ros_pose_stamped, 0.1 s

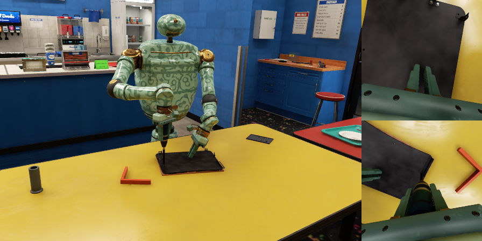R 555 -195 163, 2 1 -100, 50 -87 0, 36. L 508 -32 30, -7 -42 -90, -99 16 0, 12. Base. Camera 1794 -624 661, -88 36 -30, 37 93 3
right_pose: {position: {x: 0.5553, y: -0.1953, z: 0.1630}, orientation: {x: -0.966, y: -0.258, z: -0.009, w: 0.002}}
right_gripper: {position: 0.0362}
left_pose: {position: {x: 0.5083, y: -0.0319, z: 0.0300}, orientation: {x: 0.632, y: -0.744, z: 0.141, w: 0.168}}
left_gripper: {position: 0.0116}
base: {forward: 0.0000, left: 0.0000, turn_left: 0.000}

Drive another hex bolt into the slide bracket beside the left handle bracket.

right_pose: {position: {x: 0.5551, y: -0.1948, z: 0.1634}, orientation: {x: -0.966, y: -0.258, z: -0.009, w: 0.002}}
right_gripper: {position: 0.0003}
left_pose: {position: {x: 0.5081, y: -0.0319, z: 0.0296}, orientation: {x: 0.632, y: -0.744, z: 0.141, w: 0.168}}
